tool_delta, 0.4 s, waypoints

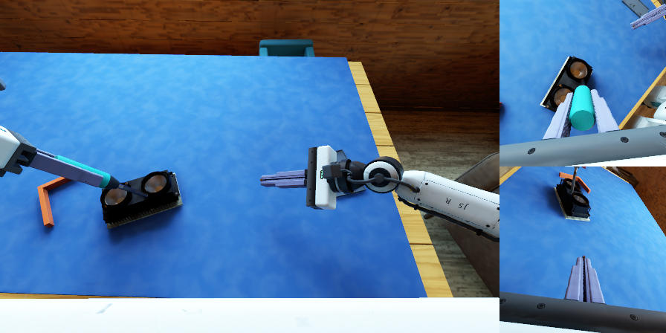R 44 523 309, -78 56 27, 11 -31 95, 2. L -330 427 263, 49 87 13, 76 -35 -54, 33. Base. Head 0 56. Camera 605, 0 83 56, 100 0 0

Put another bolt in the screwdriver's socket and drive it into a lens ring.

R551482546492533541499 L502505489501500500467 B500500500
